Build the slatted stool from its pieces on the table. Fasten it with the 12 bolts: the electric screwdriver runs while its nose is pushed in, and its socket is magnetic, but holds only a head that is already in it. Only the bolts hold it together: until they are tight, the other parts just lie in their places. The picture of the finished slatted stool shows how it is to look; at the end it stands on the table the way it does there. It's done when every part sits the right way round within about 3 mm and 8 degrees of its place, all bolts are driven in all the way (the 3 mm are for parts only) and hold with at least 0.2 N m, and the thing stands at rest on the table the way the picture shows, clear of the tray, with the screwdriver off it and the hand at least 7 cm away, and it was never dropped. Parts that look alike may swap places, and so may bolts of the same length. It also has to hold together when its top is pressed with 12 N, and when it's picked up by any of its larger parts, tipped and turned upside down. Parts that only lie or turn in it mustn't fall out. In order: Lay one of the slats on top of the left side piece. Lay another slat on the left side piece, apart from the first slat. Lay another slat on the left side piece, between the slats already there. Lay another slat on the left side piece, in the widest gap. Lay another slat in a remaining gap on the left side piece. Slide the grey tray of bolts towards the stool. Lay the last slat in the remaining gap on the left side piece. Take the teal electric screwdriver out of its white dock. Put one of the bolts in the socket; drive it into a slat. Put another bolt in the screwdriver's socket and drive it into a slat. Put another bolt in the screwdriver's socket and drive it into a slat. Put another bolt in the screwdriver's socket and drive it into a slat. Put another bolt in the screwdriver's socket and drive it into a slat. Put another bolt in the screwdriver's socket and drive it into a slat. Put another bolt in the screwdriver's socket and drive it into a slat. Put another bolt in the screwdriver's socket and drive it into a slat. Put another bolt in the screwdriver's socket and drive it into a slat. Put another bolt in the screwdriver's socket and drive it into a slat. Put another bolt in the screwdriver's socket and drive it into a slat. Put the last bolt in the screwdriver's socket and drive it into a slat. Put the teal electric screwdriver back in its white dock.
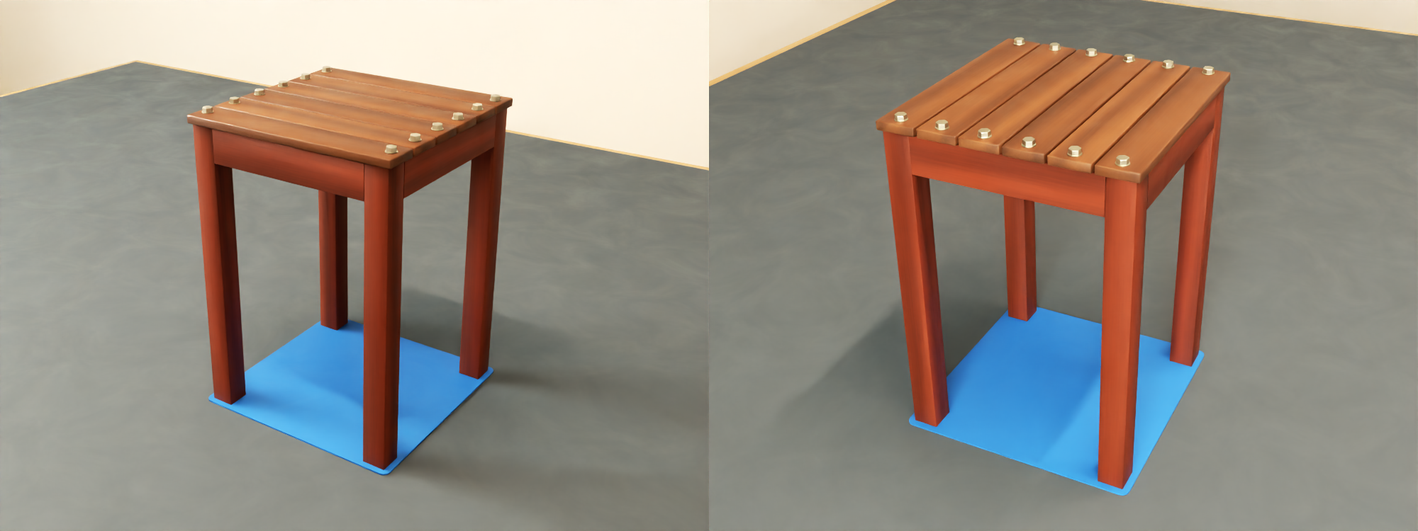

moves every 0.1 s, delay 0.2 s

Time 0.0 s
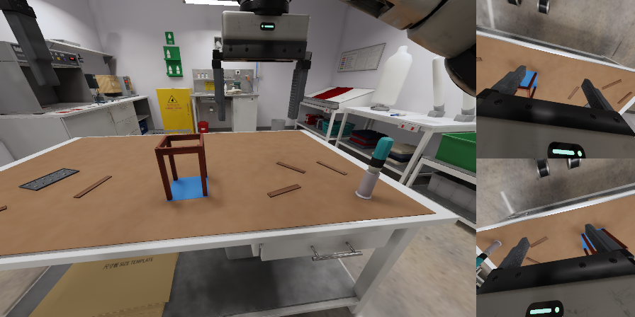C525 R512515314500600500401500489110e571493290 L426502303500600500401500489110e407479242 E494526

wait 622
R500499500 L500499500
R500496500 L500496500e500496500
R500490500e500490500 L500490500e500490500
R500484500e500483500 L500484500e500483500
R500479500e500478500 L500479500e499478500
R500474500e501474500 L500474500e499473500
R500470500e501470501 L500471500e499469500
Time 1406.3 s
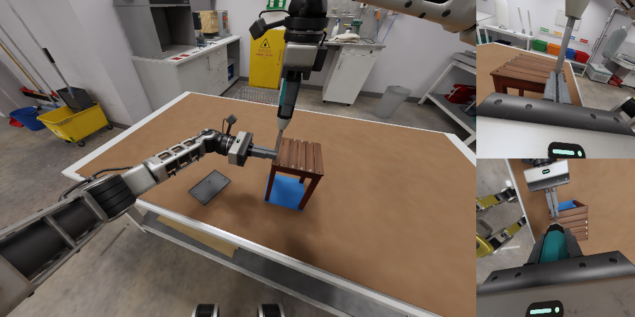C544 R527543337500600500527500596034e585504296 L528578336595500470470499405002e433570295 E500544

R501501500
R501498500
R500496500
hold
hold
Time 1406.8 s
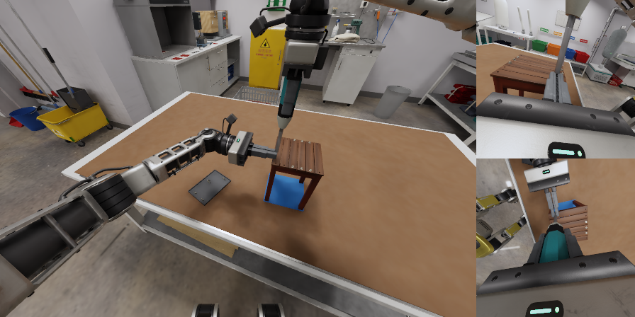C544 R528542337500600500527500596034e585503296 L528577336595500470470499405002e433570295 E500544

L500500500
hold
hold
L500499500500500499500
hold
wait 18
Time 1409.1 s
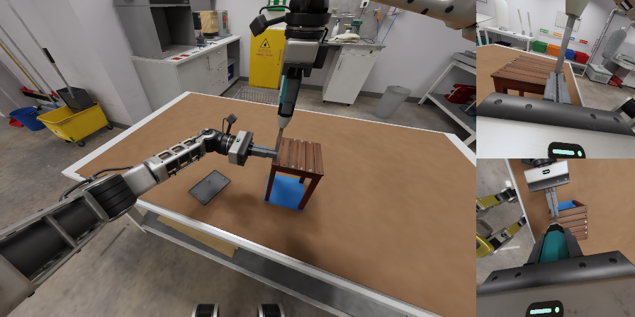C544 R528542337500600500527500596034e585503296 L528577337595499470470500405002e433570295 E500544

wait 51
L500500499500500500514
L500500499500500500508
hold
hold
R500497500
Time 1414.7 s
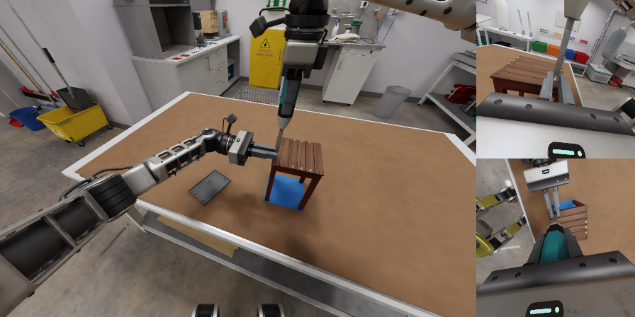C544 R528543337500600500527500596034e585503296 L528577336596499470470500404010e433570295 E500544

R500496500
R500495501
R500494500
R499493500
R499492499
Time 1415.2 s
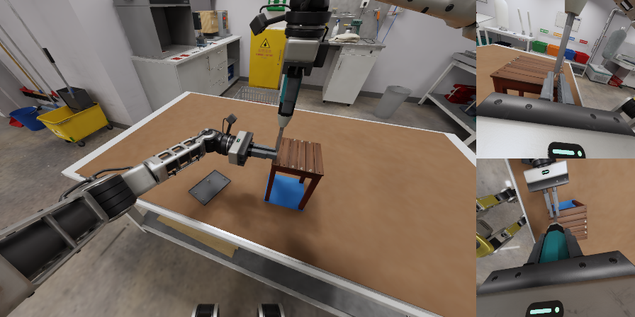C544 R528541337500600500527500596034e585503296 L528577336595499470470500405009e433570295 E500544

R500492498
R502492496
R505494493
R509497489
R511500486
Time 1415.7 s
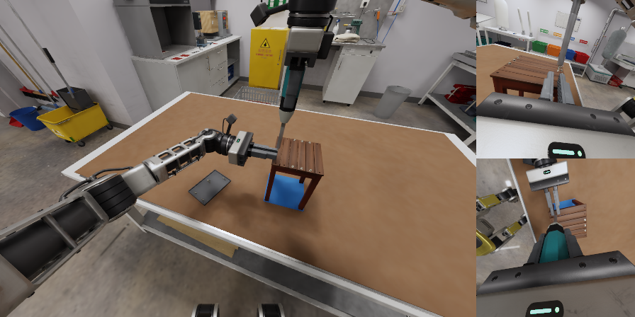C544 R528538335500600500527500596034e585501295 L528577336595499470470500405009e433570295 E500544

R511504485
R508506488
R505507493
R502505497
hold
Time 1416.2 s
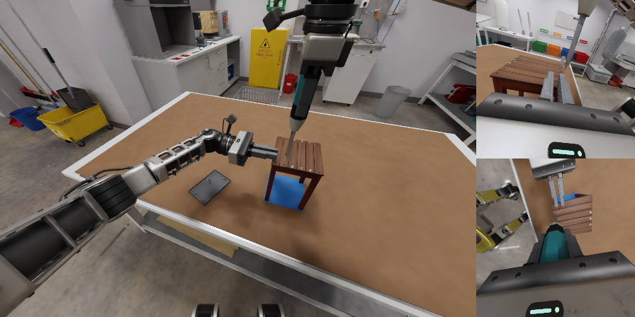C544 R533541329500600500527500596034e592503292 L528577336595499470470500405009e433570295 E500544

hold
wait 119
L500499500
L500497500
L500496500
L500496500
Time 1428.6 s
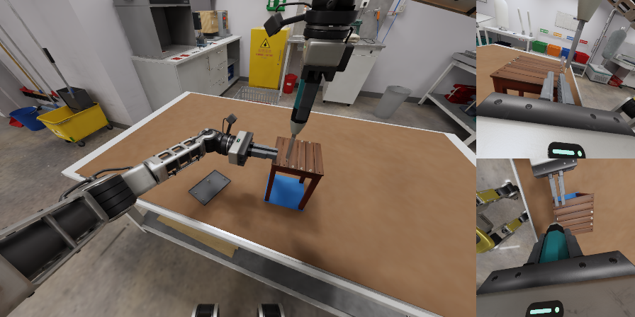C544 R533541329500600500527500596034e593503292 L528577336595499470470500405009e433570295 E500544

R500500500 L499497500
R500501500 L496497500
R499502500 L493497501
R498503500 L491496502
R498504500 L488497503500500501500
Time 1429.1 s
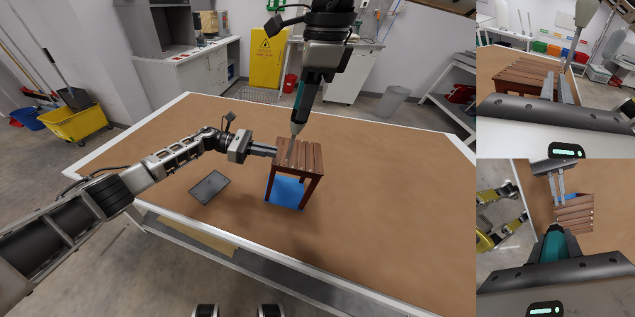C544 R533542329500600500527500596034e593504292 L527575337596499470470500404009e431569295 E500544

R499504501 L485498504501500502500
R499503501 L483502503503501504500
R500502500 L482506501504502507500
L480512500506503511500
R500500500 L478516500507503514500
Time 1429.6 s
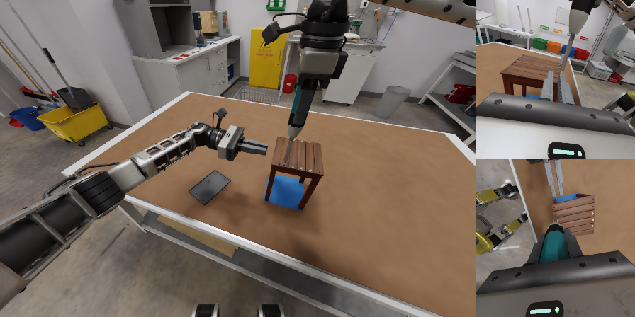C544 R533544329500600500527500596034e593505293 L518576338595509469469501405009e426567295 E500544

L477519500508503516500
L476521500509504516503
R500499500 L476521500509504516503
L476520499509504516496
L475519499508504516500
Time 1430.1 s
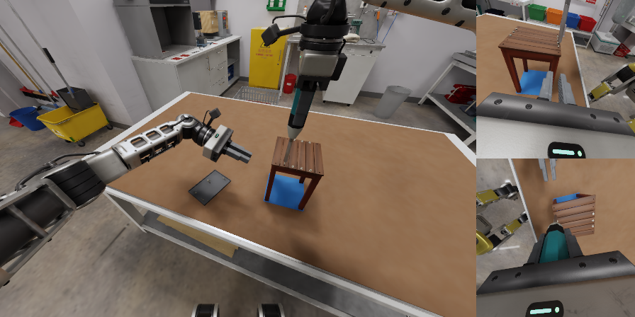C544 R533545329500600500527500596034e593505293 L506586338587537467462506408012e419560296 E500544

L475519499508504516500
L475520500509503516500
L474520501509503516500
L474519502509504516500
L474517502509504516500e492485501
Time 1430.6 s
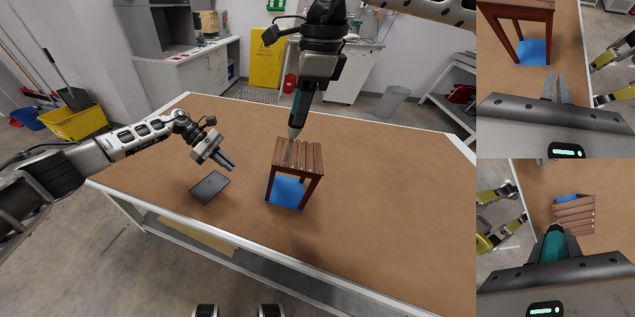C544 R533545329500600500527500596034e593505293 L493597338570565470454508411007e412554296 E500544

L474518501508504517500
L474519501508503517500
L475519500509503516500
L474518501509504516500
L473517502509504516500
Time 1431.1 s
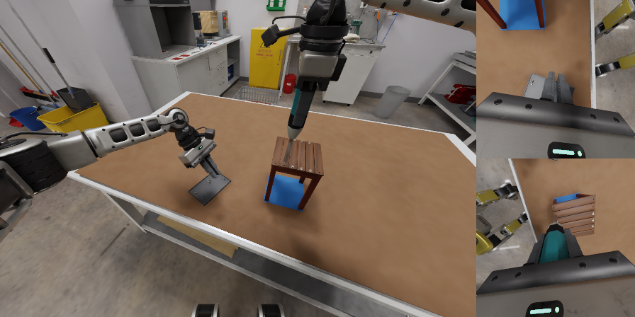C544 R533545330500600500527500596034e593505293 L479607339544587479446507416007e408548296 E500544

L473517502508503516500
L473517502508503516500
L473517502509504516500
L476515502508504515500
L480514501507503513500
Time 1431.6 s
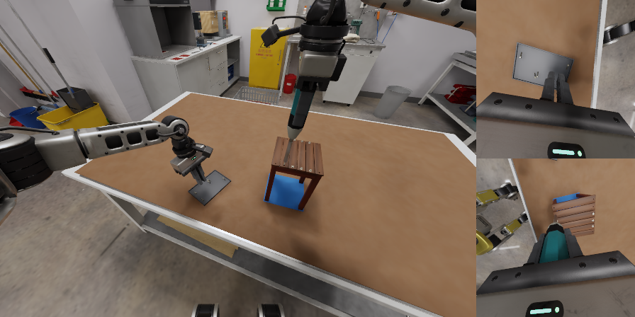C544 R533545329500600500527500596034e593505293 L464616340515598492439503421007e406545295 E500544

L485515500505502509500
L489515500503501506500
L494514500
L498512500
L500509500
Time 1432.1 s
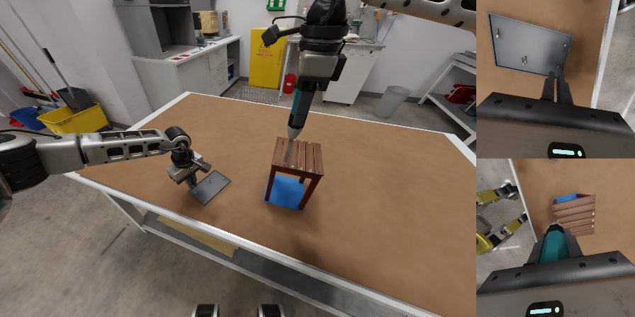C544 R533545329500600500527500596034e593505293 L457624340500600499436500423007e406545295 E500544

L500506500
L500503500
hold
L501500500
hold
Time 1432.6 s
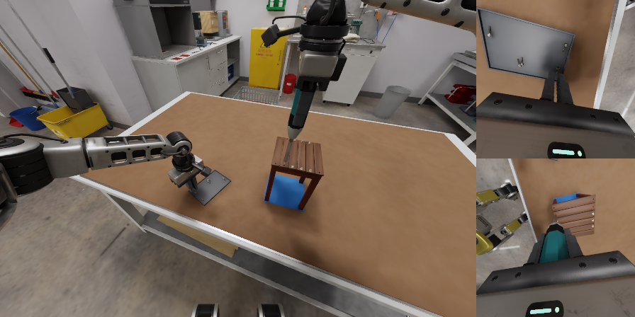C544 R533545329500600500527500596034e593505293 L457627340500600499436500423007e406547295 E500544

hold
hold
hold
hold
hold
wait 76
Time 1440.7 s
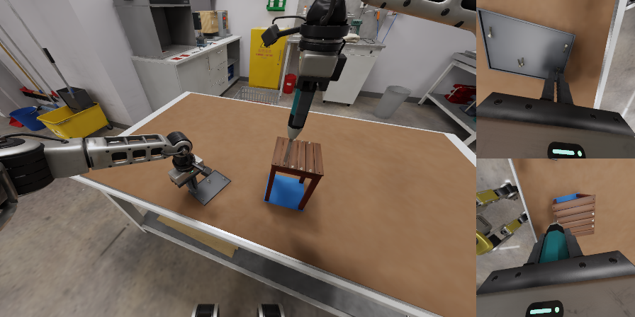C544 R533545329500600500527500596034e593505293 L457627340500600499436500423007e407547295 E500544

hold
hold
hold
hold
hold
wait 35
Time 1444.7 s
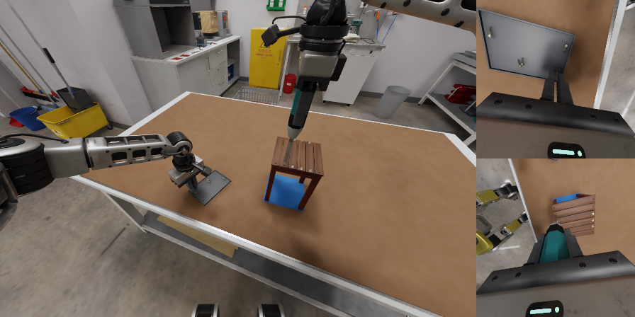C544 R533545329500600500527500596034e593505293 L457627340500600499436500423007e407547295 E500544

hold
hold
hold
hold
hold
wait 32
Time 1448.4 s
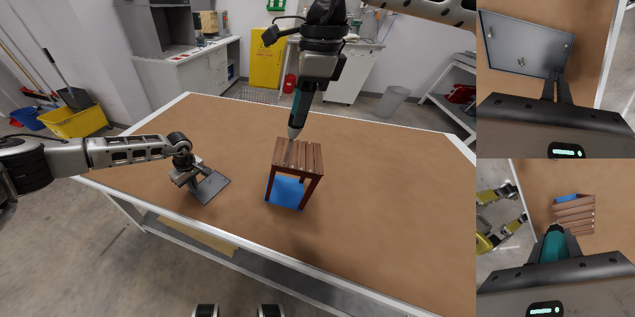C544 R533545329500600500527500596034e593505293 L457627340500600499436500423007e407547295 E500544

hold
hold
hold
hold
hold
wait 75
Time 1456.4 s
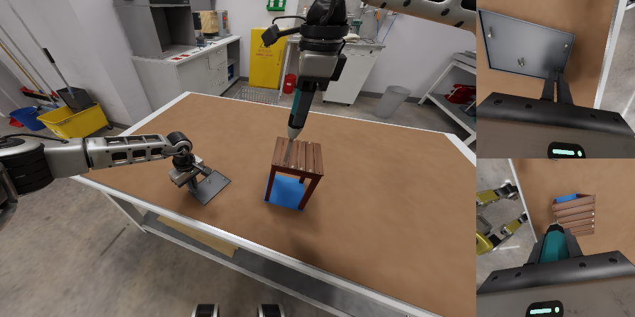C544 R533545329500600500527500596034e593505293 L457627340500600499436500423007e407547295 E500544

hold
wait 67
R500500499
hold
R500500499501500500500
hold
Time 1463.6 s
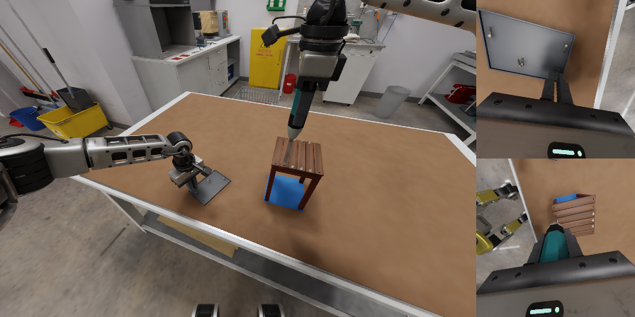C544 R533545329500600500527500596034e593505293 L457627340500600499436500423007e407547295 E500544

R500499499
hold
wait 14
R500500500
R500502500
R500503500e500498499
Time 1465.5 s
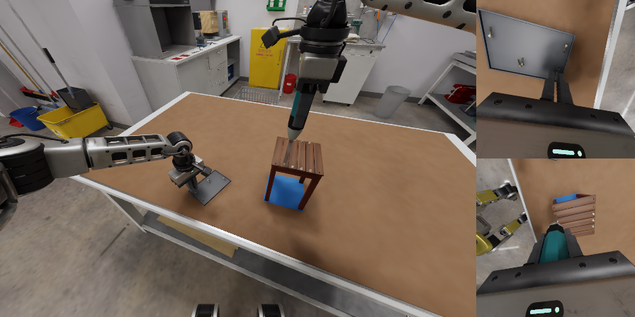C544 R533546329500600501527499596034e593505292 L457627340500600499436500423007e407547295 E500544

hold
hold
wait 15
R500500500
R500504500
R500508500
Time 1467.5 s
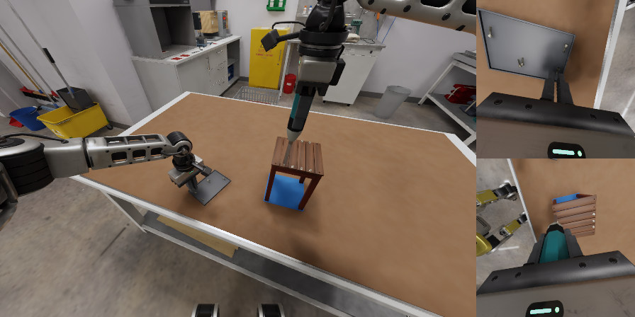C544 R533547329500600501527499596034e593505292 L457627340500600499436500423007e407547295 E500544

R500507500
Re501507502
hold
hold
hold
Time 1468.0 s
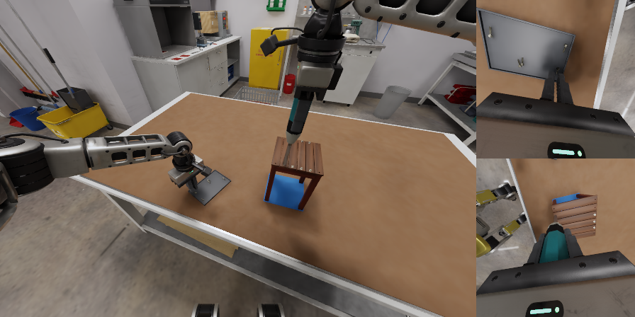C544 R533548329500600501527499596034e594507293 L457627341500600499436500423007e407547295 E500544

hold
hold
hold
hold
hold
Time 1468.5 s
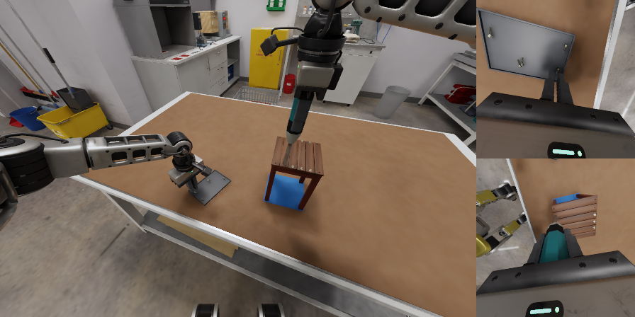C544 R533548329500600501527499596034e594507293 L457627340500600499436500423007e407547295 E500544

hold
hold
hold
hold
hold
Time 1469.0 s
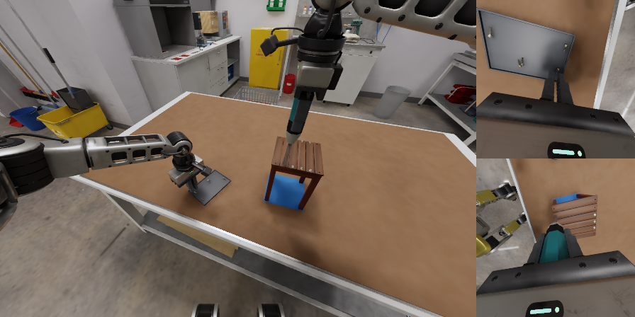C544 R533548329500600501527499596034e594507293 L457627340500600499436500423007e407547295 E500544

hold
hold
hold
hold
hold
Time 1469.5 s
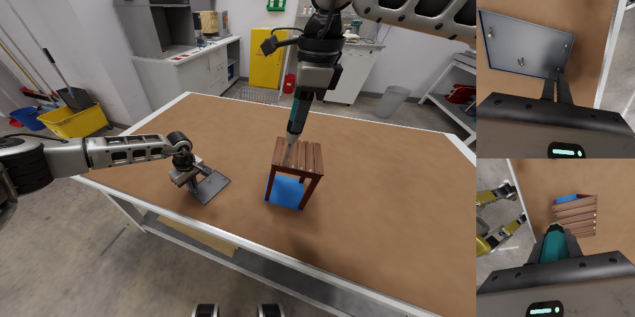C544 R533549329500600501527499596034e594507293 L457627340500600499436500423007e407547295 E500544

hold
hold
hold
hold
hold
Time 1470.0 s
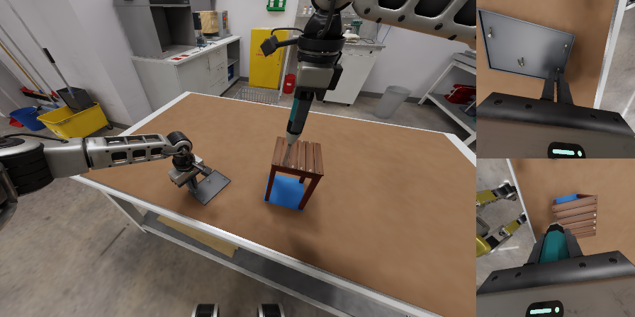C544 R533549329500600501527499596034e594507293 L457627340500600499436500423007e407547295 E500544

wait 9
R500503500
R500504500 L499499500
L500498500
R500504500 L500497500
R500504500 L501496501500501500500
R500505500 L500496501500503500500
L501497500500506500500
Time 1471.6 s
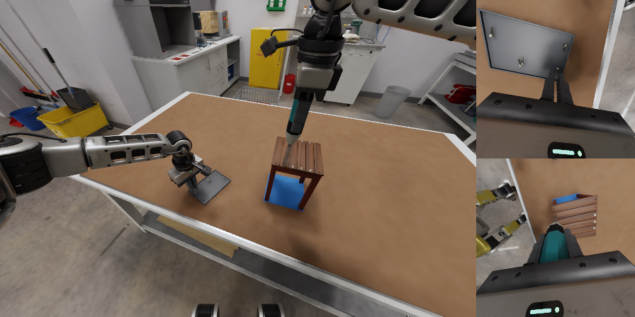C544 R533549329500600501527499596034e594507293 L457625340500600499436500423007e406546295 E500544

L501498500500510500503
R500505500 L501498500500514500500
L501499500500517500500
L501499500500519500500
R501505500 L501499500500519500504
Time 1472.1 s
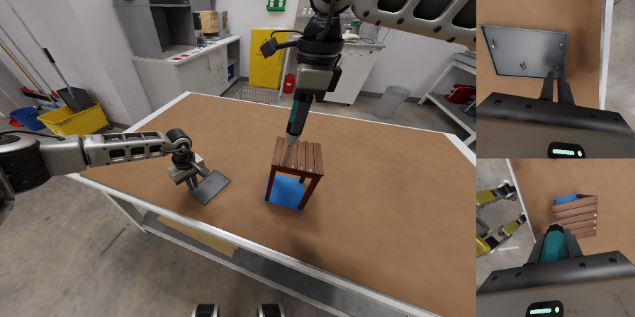C544 R533549329500600501527499596034e594507293 L457624340500600499421500438010e406545296 E500544

L500500501500519500500
L500500501500519500500
L501500500500519500500
L502500500500519500504
L501500500500520500500e502495502
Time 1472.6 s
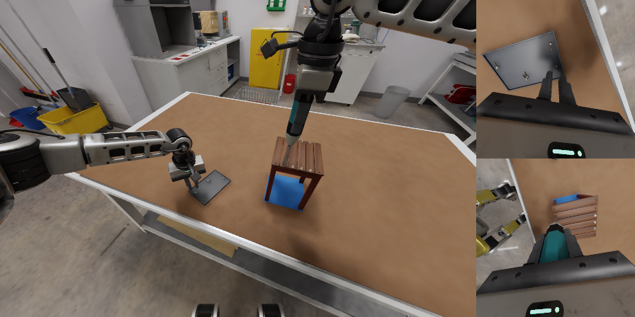C544 R533550329500600501527499596034e594507293 L458624340500600500404500473018e406545296 E500544

L501500501500520500500
L501500501500519500500
L500500500500519500500
L500499500500519500500
L501499500500519500504
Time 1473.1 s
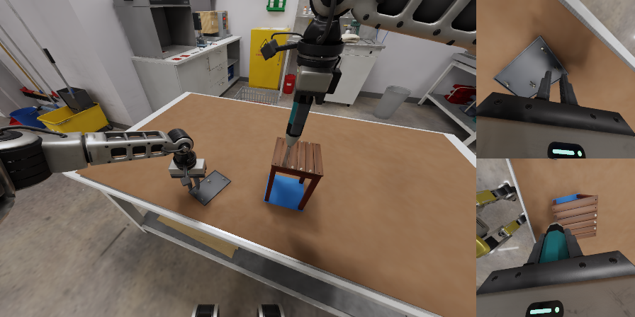C544 R533550329500600501527499596034e594508293 L458624341500600500400500510018e407544296 E500544

L501500500500519501500
L501500500500519501497
L501500500500518500500
L501499500500517500500
L500499501500514500500
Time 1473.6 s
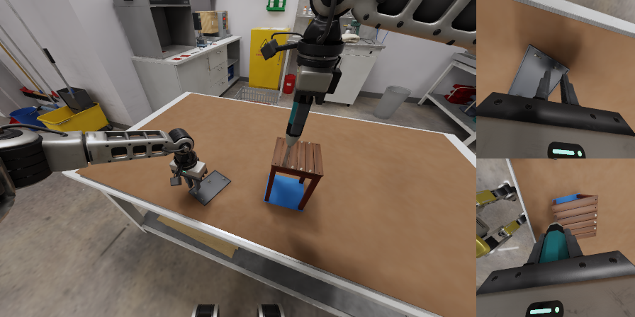C544 R533550329500600501527499596034e594508293 L459624340500600500410500543019e408543297 E500544

L501500501500511500500
L501500500500506500500
L500500500
hold
L500501500500500500500
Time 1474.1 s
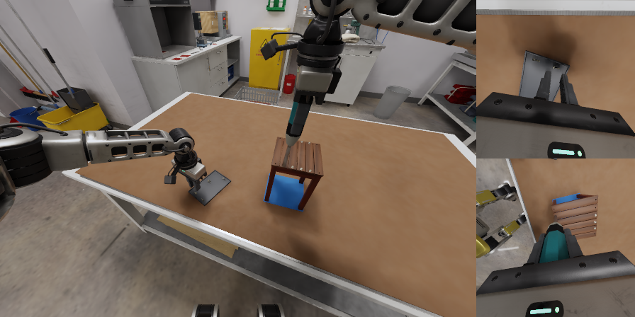C544 R533550329500600501527499596034e594508293 L459624340500600500416500555019e408543297 E500544

hold
L500500500
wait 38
R500504500
hold
hold
hold
hold
hold
hold
hold
hold
hold
hold
hold
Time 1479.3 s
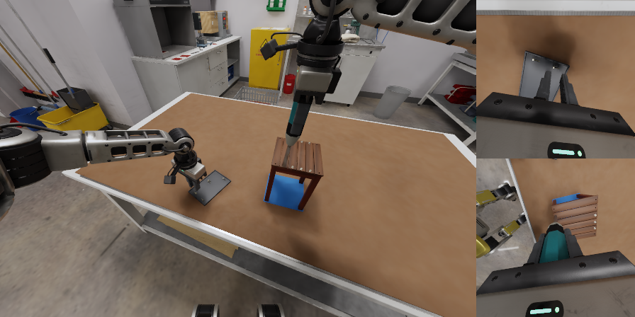C544 R533550329500600501527499596034e594508293 L459624340500600500417500555019e407543297 E500544

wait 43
L500501500
L500502500
L500504501500499500500
L500506501500498500500
L500507501500497500500
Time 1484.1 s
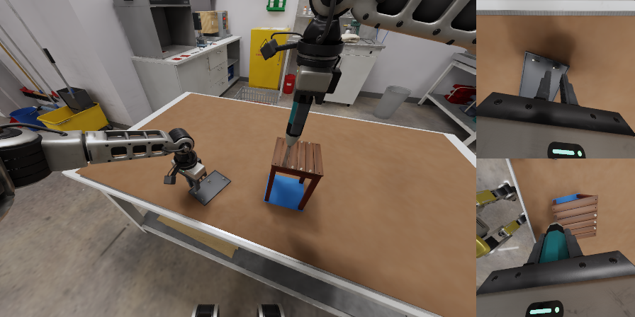C544 R533550329500600501527499596034e594508293 L459624340500600500416500555019e408544297 E500544

L500507500500497500500
L501507500500497500500
L501507500500497500500
L500506500500497500500
L499504500
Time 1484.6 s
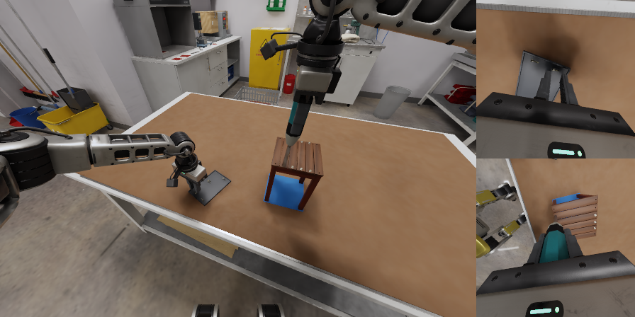C544 R533550329500600501527499596034e594508293 L459628341500600500413500550019e409546297 E500544

L500502500500499500500
L500501500
hold
hold
hold
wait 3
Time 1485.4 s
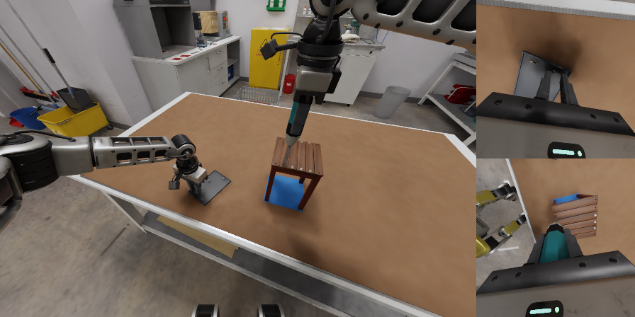C544 R533550329500600501527499596034e594508293 L459629340500600500412500548019e409546297 E500544

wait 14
L500501501
L500502501
L500503500
L501503500
L501503500
L500503501
L499503501
